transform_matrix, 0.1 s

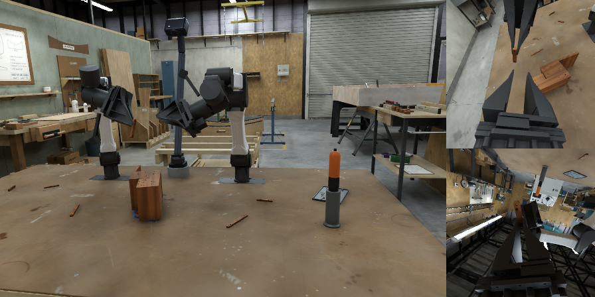R 466 19 303, 24 94 -25, -90 12 -42, 10. L 446 110 321, 15 -89 -44, -86 10 -49, 26. Camera 1331 450 419, -96 -17 -21, -17 99 -3
right matrix: 0.362 -0.901 0.237 0.466 -0.326 0.115 0.938 0.019 -0.873 -0.417 -0.252 0.303; gripper: 0.010
left matrix: -0.481 -0.864 0.148 0.446 -0.450 0.098 -0.887 0.110 0.752 -0.494 -0.437 0.321; gripper: 0.026

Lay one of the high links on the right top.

right matrix: 0.377 -0.898 0.228 0.468 -0.314 0.108 0.943 0.025 -0.871 -0.427 -0.241 0.309; gripper: 0.000
left matrix: -0.482 -0.864 0.148 0.446 -0.450 0.099 -0.887 0.110 0.752 -0.494 -0.437 0.321
